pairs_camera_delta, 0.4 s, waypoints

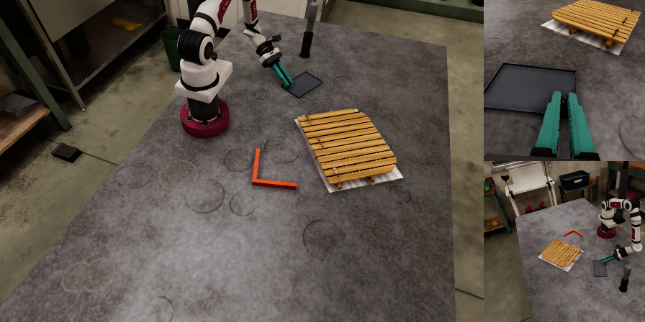R 181 -309 1152, 58 82 4, -73 54 -42, 10. Camera 745, 0 -61 -79

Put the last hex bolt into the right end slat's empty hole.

position x=+0 y=+3 z=+3
